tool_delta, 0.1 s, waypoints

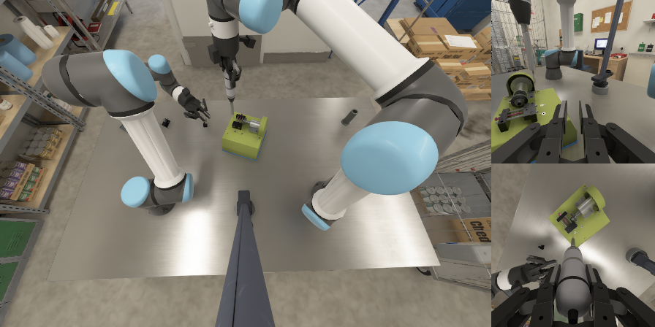R -57 421 506, -1 100 0, 52 0 -86, 34. L -198 637 515, 73 8 -68, -68 0 -73, 17. Camera 840, 0 92 39, 100 0 0

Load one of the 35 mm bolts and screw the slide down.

R527509527500501506490 L500500500501498500500
